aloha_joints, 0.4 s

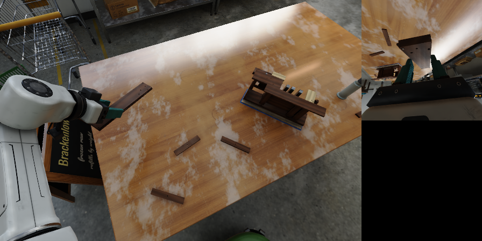R joints -76 65 83 68 -95 -75 71, 840 252 274, 30 -45 -84, 84 55 0, 46. Torso joints 574. Base. Head -24 62. Camera 501 169 716, 43 -19 -88, -41 -91 0
[-1.333, 1.137, 1.444, 1.188, -1.658, -1.312, 1.247, 0.49, 0.574, 0.000, 0.000, 0.000, -0.419, 1.081]

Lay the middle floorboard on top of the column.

[-1.363, 1.051, 1.374, 1.140, -1.791, -1.317, 1.388, 0.38, 0.575, 0.000, 0.000, 0.000, -0.418, 1.081]
